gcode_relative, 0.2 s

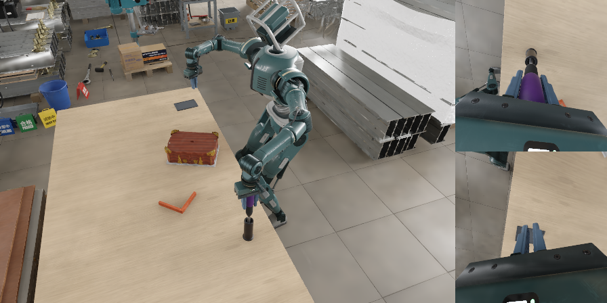R 401 -318 222, 0 0 -100, 87 49 0, 9. L 432 654 212, 0 0 -100, 100 0 0, 34. Base. Camera 766 1414 1185, -24 -73 -65, -95 33 -2

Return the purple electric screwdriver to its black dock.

T1 G91 G1 X0.0 Y0.0 Z0.0 A0.0 B0.0 C0.0 S9.6
T2 G91 G1 X0.1 Y0.3 Z-20.5 A0.0 B0.0 C0.0 S0.0
